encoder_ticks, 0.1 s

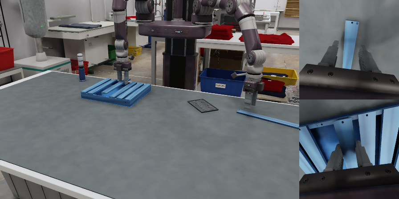R joints 2 51 36 96 -4 -3 3, 365 -196 55, 0 0 -100, 2 100 0, 32. L joints 42 77 11 60 0 31 29, 435 522 54, 3 3 -100, -94 33 -2, 50. Torso joints 815. Base. Camera 1628 515 532, -85 -36 -38, -39 92 0
2067,2632,2455,3143,2003,2009,2085,32,2521,2920,2170,2727,2048,2396,2383,50,815,0,0,2048

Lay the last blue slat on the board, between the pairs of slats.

2068,2632,2455,3143,2003,2009,2084,22,2529,2987,2134,2652,2047,2466,2419,50,815,0,0,2048
